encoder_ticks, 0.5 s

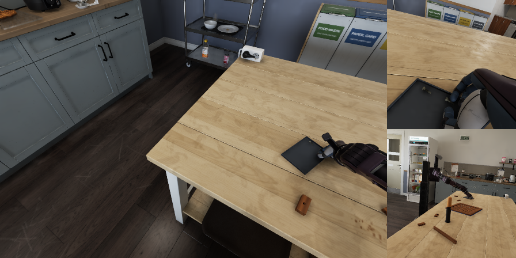R joints 69 52 -92 77 37 -39 104, 629 -302 762, 30 32 -90, 76 -65 2, 4, tips 14 27 90, 15 52 92, 5 37 62, -8 34 55, -18 32 50. Torso joints 583. Base. Head 16 47. Camera 127 20 1304, 65 19 -73, 28 -96 0
2829,2640,1001,2924,2473,1602,3229,4,14,27,90,15,52,92,5,37,62,-8,34,55,-18,32,50,583,0,0,2048,2234,2582

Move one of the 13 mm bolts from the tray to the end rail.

2826,2640,1001,2926,2470,1601,3232,0,14,32,90,15,48,91,5,37,62,-8,34,55,-18,32,50,583,0,0,2048,2234,2582
